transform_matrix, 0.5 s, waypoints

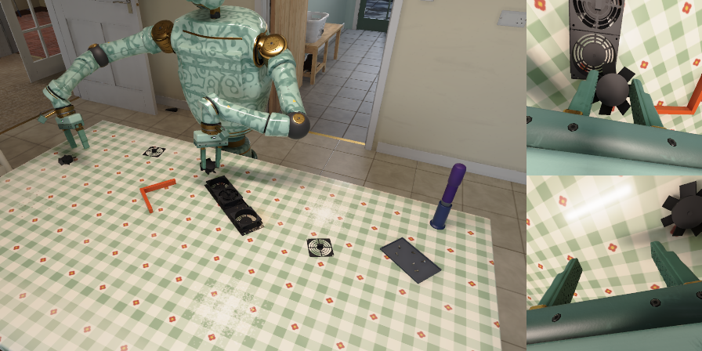R 496 -401 95, 11 28 -95, -14 -95 -29, 88. L 411 145 111, 20 2 -98, 75 -65 14, 41. Base. Camera 1301 755 821, -74 -34 -58, -42 91 1
right matrix: 0.984 -0.137 0.110 0.496 -0.163 -0.946 0.280 -0.401 0.066 -0.294 -0.954 0.095; gripper: 0.088
left matrix: 0.629 0.751 0.199 0.411 0.764 -0.645 0.022 0.145 0.145 0.138 -0.980 0.111; gripper: 0.041
base: 0.000 0.000 0.000

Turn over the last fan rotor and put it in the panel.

right matrix: 0.956 -0.293 0.007 0.507 -0.293 -0.956 0.004 -0.488 0.006 -0.006 -1.000 0.052
left matrix: 0.681 0.628 0.376 0.405 0.549 -0.778 0.306 0.171 0.485 -0.002 -0.875 0.081; gripper: 0.035
